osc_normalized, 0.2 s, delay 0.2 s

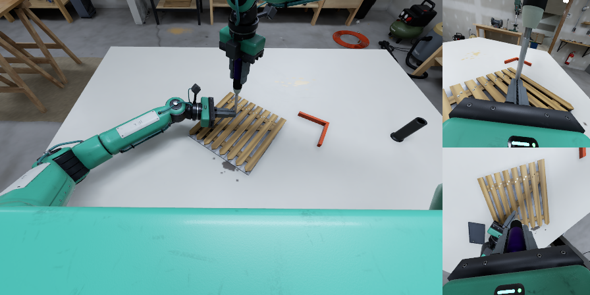R 580 -47 268, 0 -1 -100, -64 -77 1, 29. L 579 -38 106, 8 -98 -17, -100 -8 0, 2. Base. Camera 124 1 607, 52 0 -86, 1 -100 0

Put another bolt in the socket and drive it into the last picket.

[0.001, -0.003, -0.001, 0.000, 0.000, 0.000, 1.00, 0.000, 0.000, 0.000, 0.000, 0.000, 0.000, 0.68, 0.000, 0.000, 0.000]
